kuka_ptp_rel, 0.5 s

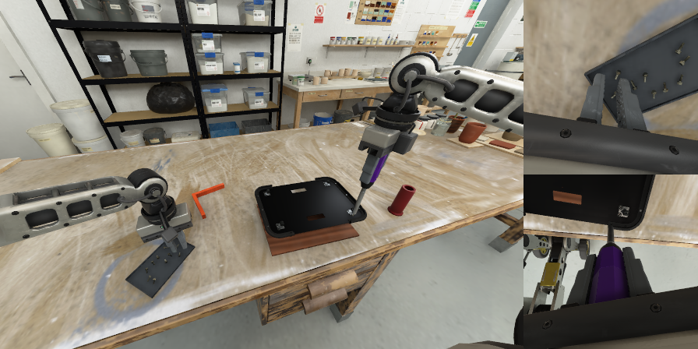R joints 125 81 -108 110 -79 103 15, 359 -389 242, 0 1 -100, 26 -97 -1, 29. L joints 86 24 -103 85 -90 74 -116, 476 84 43, -3 -5 -100, -6 100 -4, 16. Torso joints 356. Base. Head -20 35. Camera 123 -31 486, 77 -28 -57, -34 -94 0

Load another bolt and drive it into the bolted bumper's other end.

R: GRIP(0.2)
L: PTP_REL {A1 0.23, A2 -0.70, A3 -0.98, A4 -0.83, A5 -1.58, A6 0.46, A7 -5.53}
